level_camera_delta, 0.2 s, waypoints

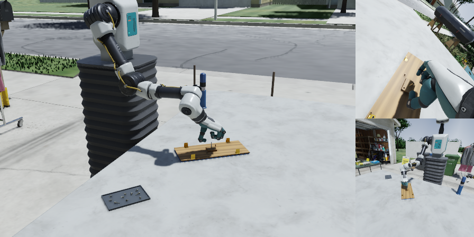R 139 644 1407, 0 100 9, 97 -3 23, 30, tips 16 16 107, 16 77 107, 6 44 70, -10 41 62, -22 40 54. Base. Camera 692, 0 35 94, 100 1 0

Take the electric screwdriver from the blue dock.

R500489500500500500500t500500500i500501501m500500504r500500502l501499503 B500500500
